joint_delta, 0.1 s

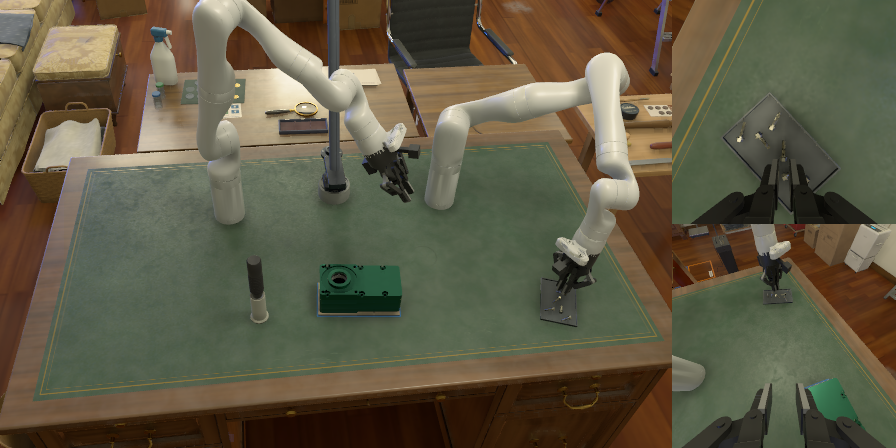R joints 30 13 -31 104 5 30 3, 335 131 308, 23 52 -82, 91 -42 -1, 25. L joints -66 58 -60 95 48 57 57, 488 562 68, 7 -12 -99, -89 -45 0, 10. Camera 1457 -208 1349, -70 10 -71, 12 99 2

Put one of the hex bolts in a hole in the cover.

R520512512498520486480494 L500500500500500501500500
